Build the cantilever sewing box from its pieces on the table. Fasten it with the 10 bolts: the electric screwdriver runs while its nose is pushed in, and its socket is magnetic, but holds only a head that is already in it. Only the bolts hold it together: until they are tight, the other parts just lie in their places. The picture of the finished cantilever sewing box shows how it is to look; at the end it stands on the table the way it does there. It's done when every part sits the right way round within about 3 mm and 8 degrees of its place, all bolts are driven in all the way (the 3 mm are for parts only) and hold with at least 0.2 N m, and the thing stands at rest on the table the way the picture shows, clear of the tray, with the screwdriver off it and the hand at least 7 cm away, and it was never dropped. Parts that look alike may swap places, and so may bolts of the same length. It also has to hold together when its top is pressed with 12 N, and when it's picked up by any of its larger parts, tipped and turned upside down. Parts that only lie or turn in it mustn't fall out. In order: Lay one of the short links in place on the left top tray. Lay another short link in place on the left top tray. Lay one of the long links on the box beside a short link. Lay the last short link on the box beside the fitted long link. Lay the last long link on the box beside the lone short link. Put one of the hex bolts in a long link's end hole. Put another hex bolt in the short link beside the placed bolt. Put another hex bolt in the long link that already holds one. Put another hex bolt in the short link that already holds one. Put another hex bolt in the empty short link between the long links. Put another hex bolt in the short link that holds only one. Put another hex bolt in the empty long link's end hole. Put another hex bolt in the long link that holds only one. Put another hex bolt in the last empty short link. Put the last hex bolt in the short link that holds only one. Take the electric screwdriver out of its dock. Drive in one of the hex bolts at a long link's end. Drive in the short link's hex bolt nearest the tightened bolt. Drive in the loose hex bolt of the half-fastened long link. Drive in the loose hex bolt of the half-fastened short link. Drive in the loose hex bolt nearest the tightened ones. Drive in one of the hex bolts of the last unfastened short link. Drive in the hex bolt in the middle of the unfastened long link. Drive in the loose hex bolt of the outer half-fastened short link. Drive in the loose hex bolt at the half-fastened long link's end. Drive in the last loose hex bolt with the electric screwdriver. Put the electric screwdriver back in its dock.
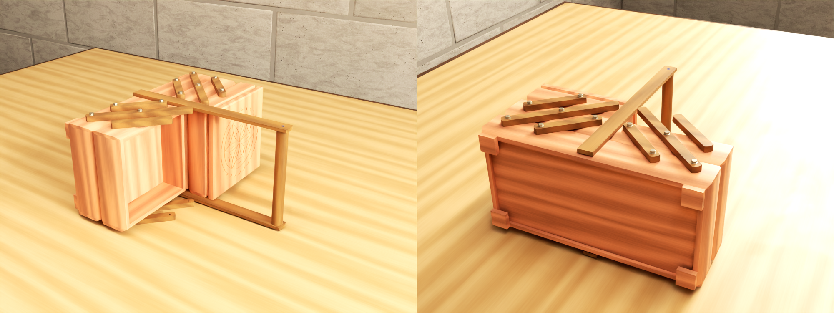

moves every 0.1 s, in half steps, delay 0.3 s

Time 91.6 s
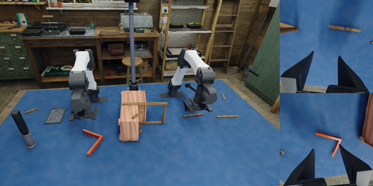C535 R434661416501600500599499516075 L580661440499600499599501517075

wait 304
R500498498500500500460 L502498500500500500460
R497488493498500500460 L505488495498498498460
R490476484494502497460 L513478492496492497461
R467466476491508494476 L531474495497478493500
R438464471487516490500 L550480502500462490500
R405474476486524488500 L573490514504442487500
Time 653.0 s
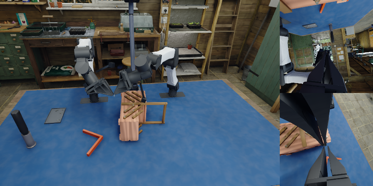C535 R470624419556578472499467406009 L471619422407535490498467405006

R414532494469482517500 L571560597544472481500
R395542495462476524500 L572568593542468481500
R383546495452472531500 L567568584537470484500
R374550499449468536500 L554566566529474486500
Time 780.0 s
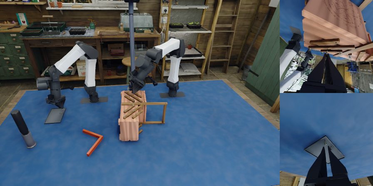C535 R376684466496598478597499477011 L492643458435574481532504405006

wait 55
R496506501 L499498496
R496514501 L499502496
R496520501 L499506496
R496522501 L499508496
R492518499
R492514499 L497502493
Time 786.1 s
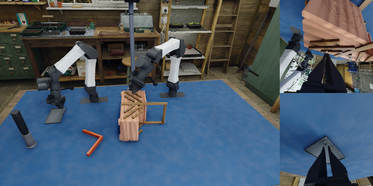C535 R376685466496598478597499477011 L492643458435574481532504405006

R492510497 L497502493
R494510499 L497504493
R496510499502498502500 L499506496
L499506496
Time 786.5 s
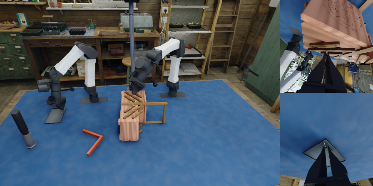C535 R376688466496598479597499477011 L492645458435574481532504405006

L498506498
hold
hold
hold
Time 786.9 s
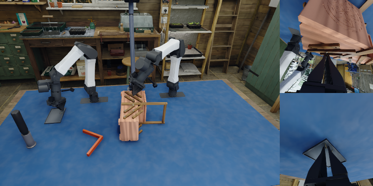C535 R376688466496598479598499478011 L492646458435574481532504405006

R498504502502500500495
hold
hold
R500506502500500500497
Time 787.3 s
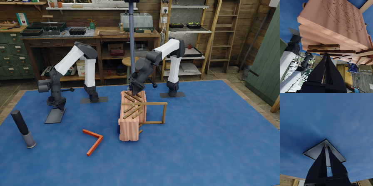C535 R376688466496598479598499478011 L492647458435574481532504405006

hold
hold
R500506502500500500504
hold
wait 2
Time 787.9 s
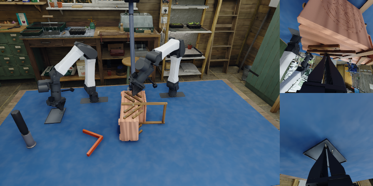C535 R375688466495598479597500477006 L492647458435574481532504405006

hold
hold
hold
hold
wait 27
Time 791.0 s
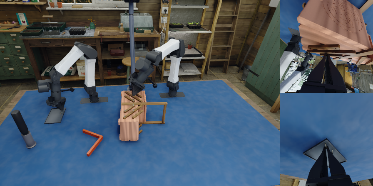C535 R375688466495598479597500477006 L492647458435574481532504405006

hold
hold
hold
hold
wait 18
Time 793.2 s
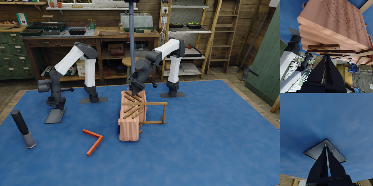C535 R375688466495598479597500477006 L492647458435574481532504405006

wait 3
R500504502 L499496496498498502514
R500498502 L499496496498498502507
R498494502
R496488497 L501494496
R491484490 L501490496
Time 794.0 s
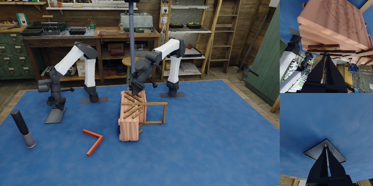C535 R375688466495598479597500477006 L492646458435574481532504405019

R484488477 L502484498
R477494466 L504476499
R473498457502500498500 L506466501
R469498452 L510464504
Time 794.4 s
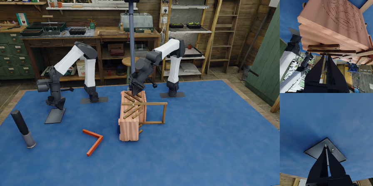C535 R375687465495597478597500478006 L492646458435574481532504405013

R467500452 L511474506
R466500450 L511486506
R464502449
R465502452
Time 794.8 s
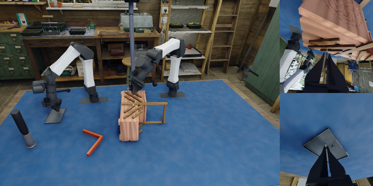C535 R371686460496598479598499479006 L492643457434572480532503405013

R472508463
R480514474
R488516486
hold
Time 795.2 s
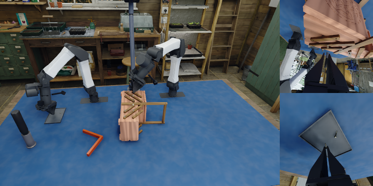C535 R366686452497598479598499479006 L492640458434572480533503405013

R493506495
R492504497
hold
hold
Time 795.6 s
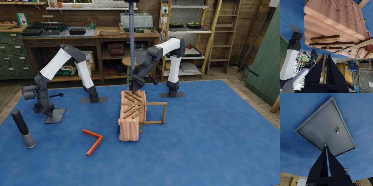C535 R364688449497598479598498479006 L493640458434573480533503405013

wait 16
R495504495499500504515
R495504495499500504506
R490504496499500504500
hold
R490502496
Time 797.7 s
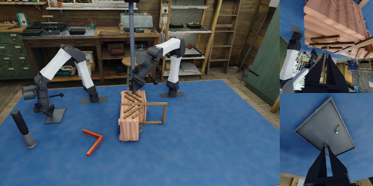C535 R365688449498598479598497478019 L493640458434573480533503406013

R492498497
R492494497
R492488497
R494480497
R496476499493500503500
R500474502485498504500
R503472507473498504500
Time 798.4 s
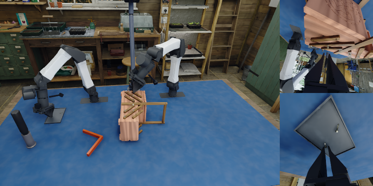C535 R364688448496598479597499478012 L493640458434573480533503406013

R505470505463496506500
R506464501452496508500
R505458495445494513500
R504464490442492517500
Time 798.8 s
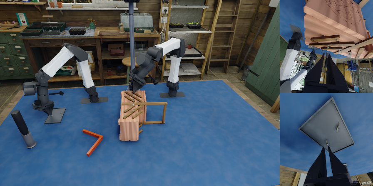C535 R363684450494596473597500476012 L493640458434573480533503406013

R502474486444488519500
R501496480455488515500
R500516474466490511500
R497526471
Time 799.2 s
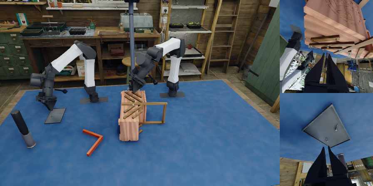C535 R365679453488587453597501475012 L493640458434573480533503406013

R492524472
R485518479
R482512487
R481508491
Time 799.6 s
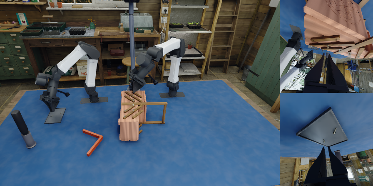C535 R366682452487580442598500478012 L493640458434573480533503406013

R487506494
R491504494
R495502495498498502500
R497502495
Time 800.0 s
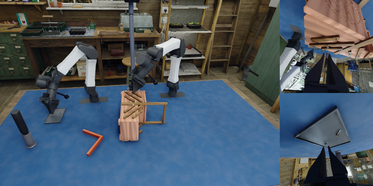C535 R365685451486578439598501479012 L493640458434573480533503406013

hold
hold
hold
hold
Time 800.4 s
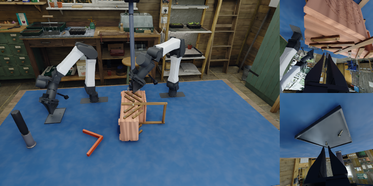C535 R364685450486578439598501479012 L493640458434573480533503406013

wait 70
R498500498499504504500
R500500500499512504500
R501502504499516504500
R497502504501516504500
hold
R490500500
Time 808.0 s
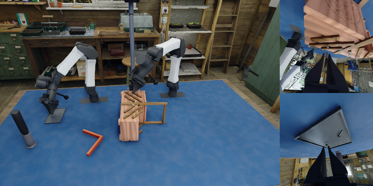C535 R365686450485578439598501479012 L493640458434573480533503406013

R490498500499506504500
hold
hold
hold
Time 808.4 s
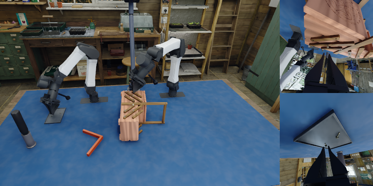C535 R365686451482578440596502474012 L493640458434573480533503406013

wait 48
R496500499
R498504500
R498508502
R498510502
R496512499
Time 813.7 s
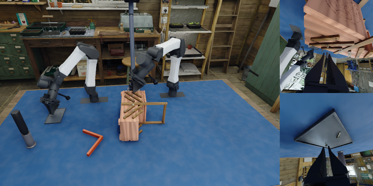C535 R365686451481578440596503473012 L493640458434573480533503406013

R496510497
R494510497
hold
hold
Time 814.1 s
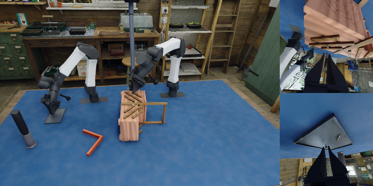C535 R365688451481578440596503473012 L493640458434573480533503406013

hold
hold
R496502499500502502488
hold
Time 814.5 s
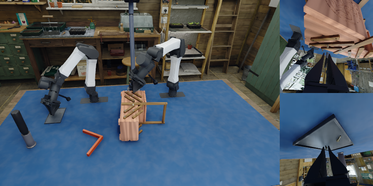C535 R365688451481578440596503472012 L493640458434573480533503406013

hold
R498502502502502500500
hold
hold
hold
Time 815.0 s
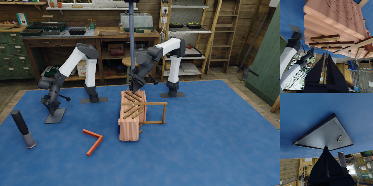C535 R365688450480577439596503472001 L493640458434573480533503406013

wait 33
L504502503500500498505
R498488502 L502492502
R500470500 L502478502502504500500
R506444487498498500500 L498454500498512510497
R519428473492492499500 L494432501495524519500
R537422447484482499500 L490410500486538534500
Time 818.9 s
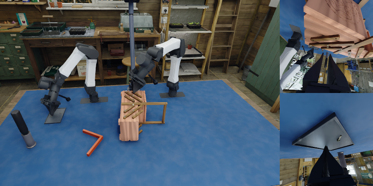C535 R365688450480577439596503472001 L492640458434573480533503405018

R556422422476472500500 L486390500476550545500
R577428403470464499500 L487378504469558554500
R593430394466460498500 L488370508462564557500
R599430393464458498500 L489372514458562556500
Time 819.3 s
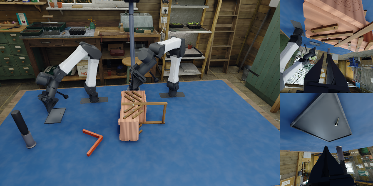C535 R364678446479574436597507475001 L492631456428567481528502404015

R601426395462458500500 L489380520457558552500
R605424406462458498500 L476410524465548543500
R611424415462456498500 L458442523474536532500
R620424427462454496500 L453470516
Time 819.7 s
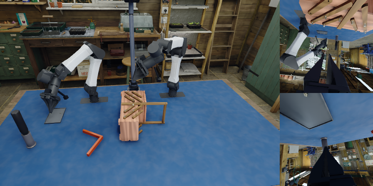C535 R376669432492564424600506494001 L493615454412547490507492401015

R626424438464454494500 L456486507
R630424449465452492500 L470490495
R633422457467452490500 L484494487495502505500
R637424470467452489500 L492496485
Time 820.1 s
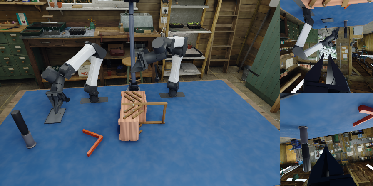C535 R390660421507553415599506513001 L490606457405532502492480402015

R641424481467450489500
R643424493468450487500 L495494491
R643424505470450487500 L497494495
R641424517470448487500
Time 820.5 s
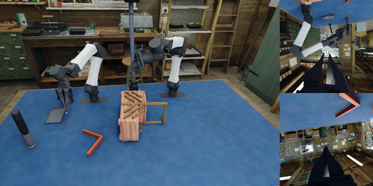C535 R412649413532538413592508538001 L486606457404529504489476404015

R639424529472448487500
R635424543474448486500
R633424552474448486500
R627424564476448486500
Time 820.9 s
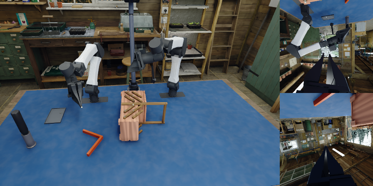C535 R430641412552526419582510556001 L486605456404529504489476404015

R622426571476446486500
R616428580478446486500
R611430589478444484500
R603432598478444484500
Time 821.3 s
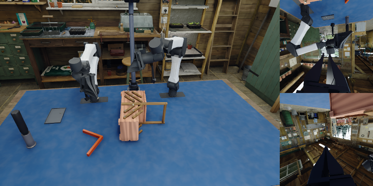C535 R453630420575511435563515576001 L486605456404529504489476404015

R594434605478444484500
R578440602480448487500
R563448596482454489500
R547458583486462489500
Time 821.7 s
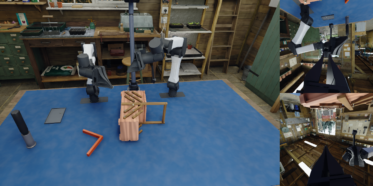C535 R468622430589502454545519587001 L486605456404529504489476404015

R535466569489468492500
R522476548491478494500
R514484529494484497500
R506490515
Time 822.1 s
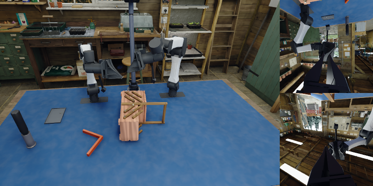C535 R481613446598493480521526594001 L486605456404529504489476404015

hold
R501494506498496498500
hold
hold
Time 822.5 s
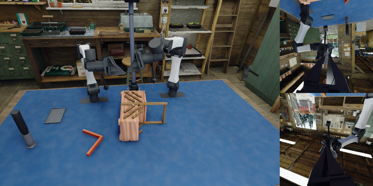C535 R483611451599490489513528595001 L486605456404529504489476404015

hold
hold
hold
hold
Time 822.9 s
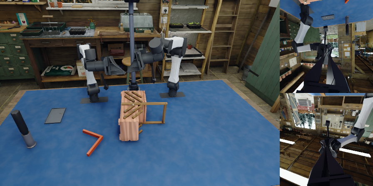C535 R483611451599490490512529595001 L486605456404529504489476404015

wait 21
L492498499
L484500499
L480502499
L480502499
L485502495
L487502494
hold
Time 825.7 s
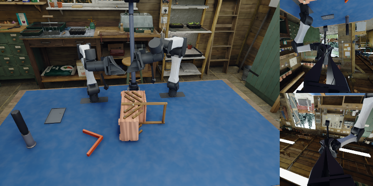C535 R483610452599490490512529595001 L484606456404528505488476404015

hold
hold
hold
L497502493500498500485
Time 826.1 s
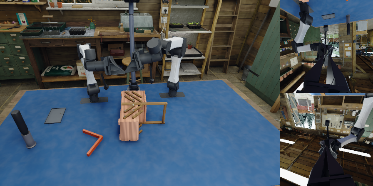C535 R483610452599490490512529595001 L483606456404528505488476404015

hold
hold
hold
hold
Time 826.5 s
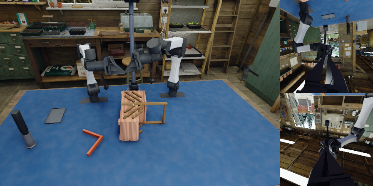C535 R483610451599490490512529595001 L482606456404528505488475404006

hold
hold
hold
hold
hold
hold
hold
hold
hold
hold
hold
hold
hold
hold
hold
hold
hold
hold
hold
hold
hold
hold
hold
hold
L499500496
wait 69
R500496502498498500514
R500496502498498500508
hold
R499496504
R495498503
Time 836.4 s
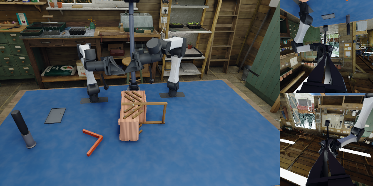C535 R483611451599490490512529595015 L482606456404528505488476404006

R487500504
R477504506 L501502496500498498500
R464508508 L512512498503498494500
R457512505502498500505 L524528502505496485500
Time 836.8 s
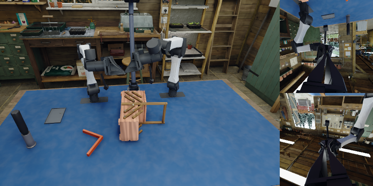C535 R483611451599490490512529595009 L482606456404528505488476404006

R460514483508506499500 L523562518511498471500
R464516460514516500497 L522596536517498456500
R465522431524528502500 L524626551522500443500
R458532410534540504500 L533642560523502433500
